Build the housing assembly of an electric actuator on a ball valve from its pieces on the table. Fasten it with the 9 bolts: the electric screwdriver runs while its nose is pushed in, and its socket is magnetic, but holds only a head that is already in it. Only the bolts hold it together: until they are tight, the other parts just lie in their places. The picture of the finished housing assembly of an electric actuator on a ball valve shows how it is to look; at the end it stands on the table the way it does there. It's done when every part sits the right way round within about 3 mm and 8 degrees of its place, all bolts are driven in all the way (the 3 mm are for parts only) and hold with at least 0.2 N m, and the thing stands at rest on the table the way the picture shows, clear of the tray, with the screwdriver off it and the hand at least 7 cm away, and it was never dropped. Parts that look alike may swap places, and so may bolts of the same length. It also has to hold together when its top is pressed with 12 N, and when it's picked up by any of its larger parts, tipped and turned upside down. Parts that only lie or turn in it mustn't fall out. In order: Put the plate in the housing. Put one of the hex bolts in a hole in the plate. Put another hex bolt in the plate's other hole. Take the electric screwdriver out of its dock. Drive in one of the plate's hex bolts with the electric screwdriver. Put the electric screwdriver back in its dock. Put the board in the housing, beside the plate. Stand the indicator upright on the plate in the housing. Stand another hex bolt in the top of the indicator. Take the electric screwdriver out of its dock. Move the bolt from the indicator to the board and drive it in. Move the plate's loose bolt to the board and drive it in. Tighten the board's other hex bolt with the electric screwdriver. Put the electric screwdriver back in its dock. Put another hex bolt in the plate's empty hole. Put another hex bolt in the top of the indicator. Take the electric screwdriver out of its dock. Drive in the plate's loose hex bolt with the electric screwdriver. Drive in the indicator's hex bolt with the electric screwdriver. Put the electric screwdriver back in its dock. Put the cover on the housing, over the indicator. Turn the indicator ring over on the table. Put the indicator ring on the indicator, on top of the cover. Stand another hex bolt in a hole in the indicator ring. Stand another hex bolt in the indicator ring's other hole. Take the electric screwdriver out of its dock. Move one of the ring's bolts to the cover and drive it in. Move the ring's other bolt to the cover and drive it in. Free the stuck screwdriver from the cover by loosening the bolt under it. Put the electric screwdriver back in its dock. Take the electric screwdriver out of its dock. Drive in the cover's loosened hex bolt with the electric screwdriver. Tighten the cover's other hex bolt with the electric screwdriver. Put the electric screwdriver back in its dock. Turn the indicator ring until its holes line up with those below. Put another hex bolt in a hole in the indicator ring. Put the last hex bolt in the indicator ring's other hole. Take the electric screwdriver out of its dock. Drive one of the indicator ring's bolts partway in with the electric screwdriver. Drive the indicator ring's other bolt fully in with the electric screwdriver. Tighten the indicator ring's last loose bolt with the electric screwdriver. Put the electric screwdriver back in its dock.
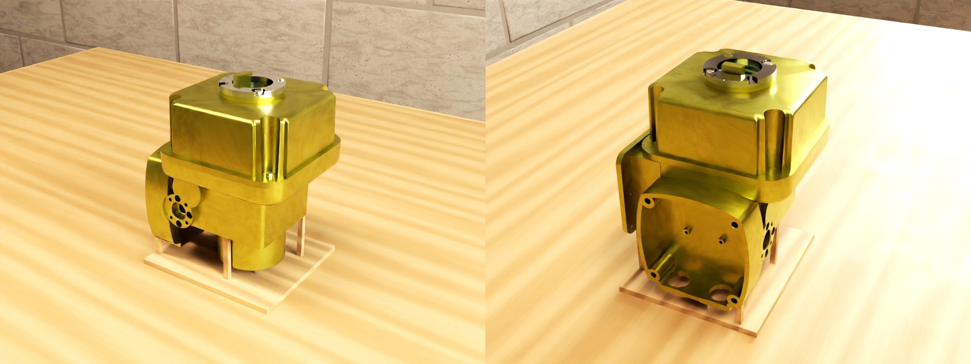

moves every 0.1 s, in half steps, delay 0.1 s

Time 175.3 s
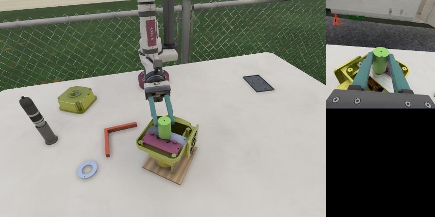C541 R498595341516527405401499484035

hold
R500502500
hold
R500504500
R500506500
R500506500
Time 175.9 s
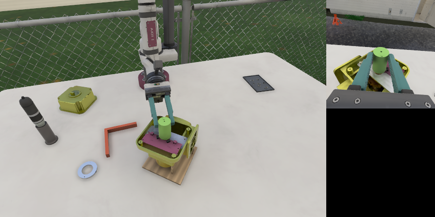C541 R498595341515527405401499484035

R500504500
R500504500
R500504500
hold
R500502500
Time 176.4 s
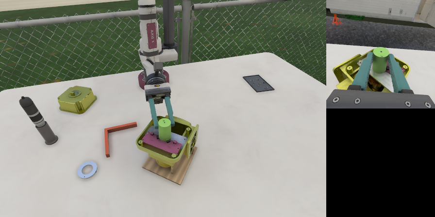C541 R498596341515527405401499484035

hold
hold
hold
hold
hold
R500502500501500502514
R500502500501500502509
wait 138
R500498500
R500494500
